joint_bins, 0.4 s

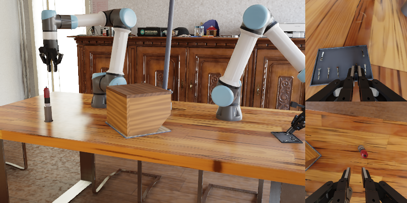R joints -27 -12 108 96 90 -33, 480 -482 302, 0 0 -100, 11 -99 0, 27. L joints -83 19 118 101 78 -165, 283 743 30, 13 -60 -79, -98 -22 0, 6. Camera 1868 602 491, -92 -33 -22, -34 94 0

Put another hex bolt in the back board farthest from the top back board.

128 128 128 128 128 128 81 128 122 125 119 128 128 15
